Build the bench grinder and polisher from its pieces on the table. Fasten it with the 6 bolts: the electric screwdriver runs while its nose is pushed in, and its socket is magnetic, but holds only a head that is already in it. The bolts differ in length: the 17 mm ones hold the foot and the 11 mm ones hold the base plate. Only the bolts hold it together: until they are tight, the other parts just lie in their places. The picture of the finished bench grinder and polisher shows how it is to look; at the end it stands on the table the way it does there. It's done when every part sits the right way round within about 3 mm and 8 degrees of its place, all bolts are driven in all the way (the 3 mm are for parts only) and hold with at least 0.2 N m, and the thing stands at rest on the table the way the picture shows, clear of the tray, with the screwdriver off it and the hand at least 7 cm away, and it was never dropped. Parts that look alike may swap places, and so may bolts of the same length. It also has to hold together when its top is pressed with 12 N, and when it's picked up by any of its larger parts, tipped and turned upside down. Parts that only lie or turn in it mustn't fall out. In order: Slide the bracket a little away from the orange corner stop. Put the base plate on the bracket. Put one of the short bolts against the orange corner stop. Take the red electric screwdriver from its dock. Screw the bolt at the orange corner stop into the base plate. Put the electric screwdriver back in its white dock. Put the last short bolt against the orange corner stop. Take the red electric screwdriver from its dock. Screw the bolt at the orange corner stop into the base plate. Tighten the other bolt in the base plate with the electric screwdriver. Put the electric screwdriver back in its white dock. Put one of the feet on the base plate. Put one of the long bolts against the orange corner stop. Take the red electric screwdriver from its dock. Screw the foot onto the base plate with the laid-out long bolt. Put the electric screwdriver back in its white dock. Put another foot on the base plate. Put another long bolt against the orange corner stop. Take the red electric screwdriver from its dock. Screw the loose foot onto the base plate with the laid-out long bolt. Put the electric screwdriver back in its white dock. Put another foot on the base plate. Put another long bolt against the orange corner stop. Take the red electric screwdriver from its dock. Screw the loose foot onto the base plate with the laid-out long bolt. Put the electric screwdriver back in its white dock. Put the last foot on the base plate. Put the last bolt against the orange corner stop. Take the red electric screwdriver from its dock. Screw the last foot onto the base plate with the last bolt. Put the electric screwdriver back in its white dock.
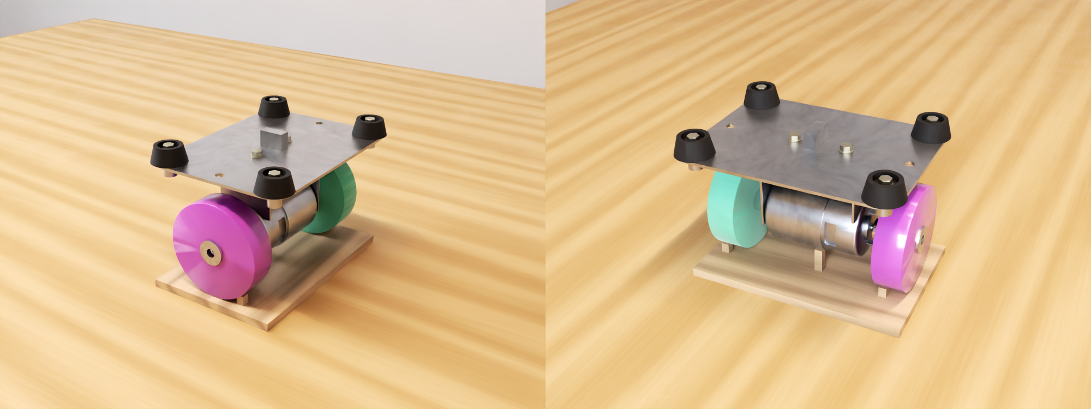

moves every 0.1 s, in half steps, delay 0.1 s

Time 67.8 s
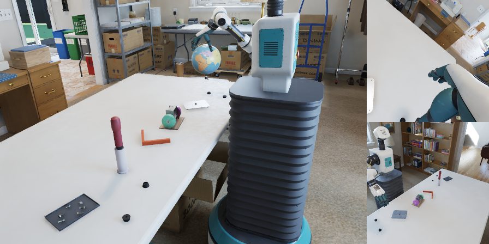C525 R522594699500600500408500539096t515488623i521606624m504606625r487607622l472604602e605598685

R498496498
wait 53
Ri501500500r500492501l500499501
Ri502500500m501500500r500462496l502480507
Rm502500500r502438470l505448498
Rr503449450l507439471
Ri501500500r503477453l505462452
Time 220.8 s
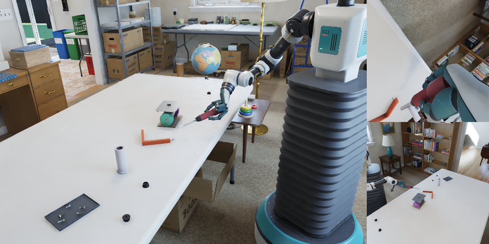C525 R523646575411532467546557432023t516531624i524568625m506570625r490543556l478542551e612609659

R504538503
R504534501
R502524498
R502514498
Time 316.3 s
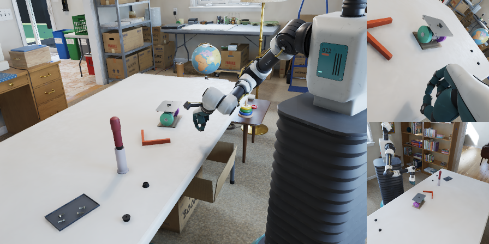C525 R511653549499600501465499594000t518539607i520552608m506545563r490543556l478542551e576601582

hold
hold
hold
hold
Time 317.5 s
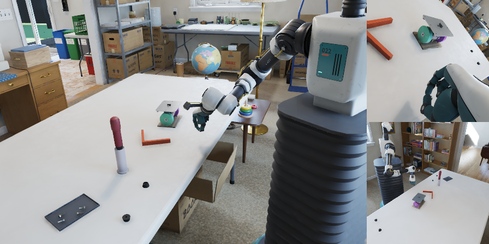C525 R511653549499600501465498594000t518539607i520552608m506545563r490543556l478542551e576600582

R457510510
R438514516502500500500
R422516523
R412514529
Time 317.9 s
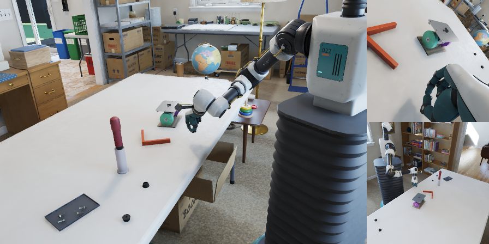C525 R499656552499600502465498594000t518539607i520552607m506545563r490543556l478542551e571602578

R418510532
R433508529
R453504521
R473500513
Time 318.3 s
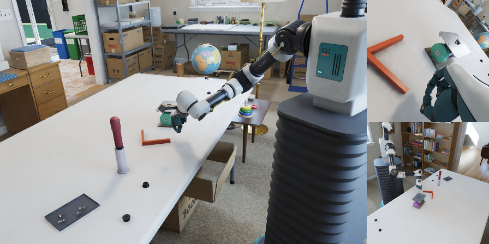C525 R484659559500600502465498594000t518539607i520552607m506545563r490543556l478542551e564604573

R489498506
hold
hold
hold
hold
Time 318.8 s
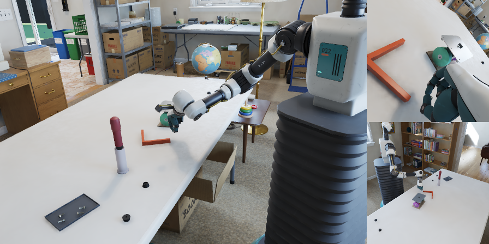C525 R482659560499600502465498594000t518539607i520552607m506545563r490543556l478542551e563604573

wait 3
Rt501504497
hold
R500500500
R496508499
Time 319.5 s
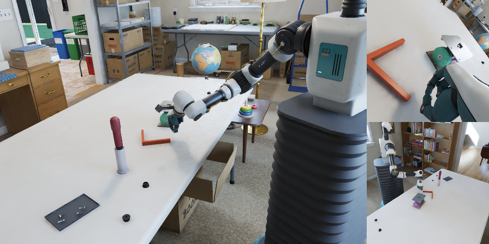C525 R482659560499600502465498594000t519539606i520552607m506545563r490543556l478542551e563604573

R494518499
R494528499
R494534499
R496534497
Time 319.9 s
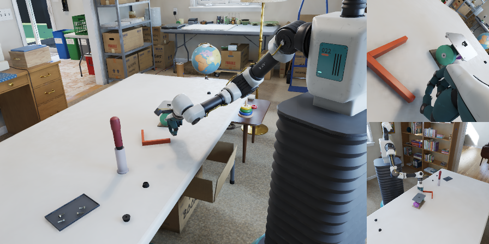C525 R480665560499600502465498594000t519538606i520552607m506545563r490543556l478542551e564609568

R498526498
R500518498
R502510498
hold
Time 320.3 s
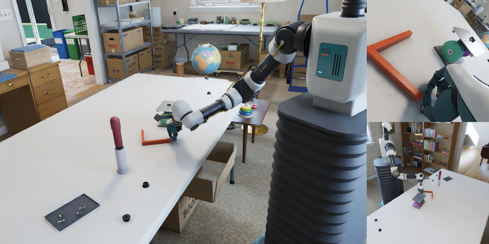C525 R480670560499600502465498594000t519538606i520552607m506545563r490543556l478542551e565612564

Rt500504498
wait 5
R500498498
R500502498
R502504498
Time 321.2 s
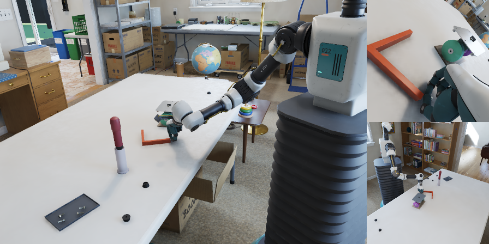C525 R480670560499600502465498594000t519538606i520552607m506545563r490543556l478542551e565612564

R502504498
R502504498
R500496498
hold
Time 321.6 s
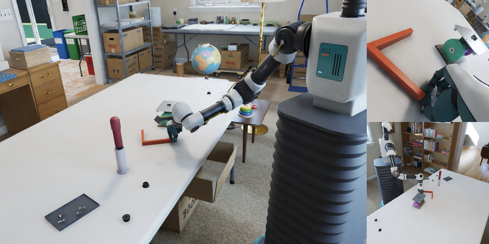C525 R480672560499600502465498594000t519539606i520552607m506545563r490543556l478542551e565613563

hold
hold
hold
hold
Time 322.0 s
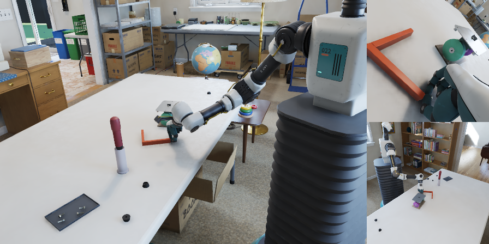C525 R480671560499600502465498594000t519539606i520552607m506545563r490543556l478542551e565612564

hold
Ri500496497
Rt500502499i500498499
Rt500499500i500501500
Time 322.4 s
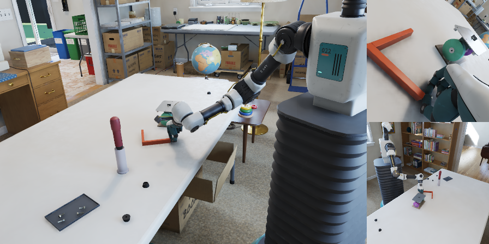C525 R480671560499600502465498594000t519538606i520552607m506545563r490543556l478542551e565613564

Rt500497500i500503500
Ri500503500
Rt500499500i500504500m500499503r500498502l500499502
Rt499498500i499505500m500499507r500497504l500499503
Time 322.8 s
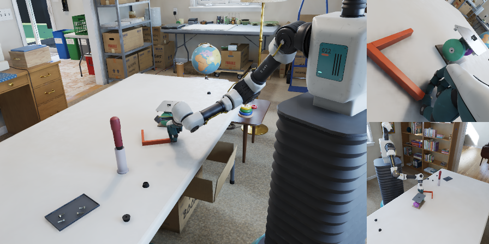C525 R480671560499600502465498594000t519536606i520555607m506545563r490543556l478542551e565613564

Rt499497500i499505500m500498507r500498507l501497504
Rm500500506l501499505
Rm500500504r500500504l500500503
Rm500501503l500500503
